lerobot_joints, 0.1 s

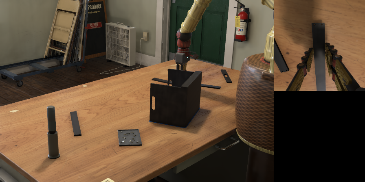R joints 15 56 27 61 0 35 -27, 701 -181 60, 1 0 -100, -20 98 0, 30. Torso joints 376. Base. Camera -638 1502 778, 67 -66 -34, -70 -71 1
{"j1.pos": 15.3, "j2.pos": 56.2, "j3.pos": 27.4, "j4.pos": 61.0, "j5.pos": 0.3, "j6.pos": 34.5, "j7.pos": -27.0, "grip.pos": 23, "t1.pos": 376.0, "forward.pos": 0.0, "left.pos": 0.0, "turn_left.pos": 0.0}

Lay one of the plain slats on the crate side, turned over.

{"j1.pos": 15.2, "j2.pos": 50.6, "j3.pos": 27.1, "j4.pos": 64.3, "j5.pos": 0.3, "j6.pos": 37.4, "j7.pos": -27.0, "grip.pos": 15, "t1.pos": 376.1, "forward.pos": 0.0, "left.pos": 0.0, "turn_left.pos": 0.0}
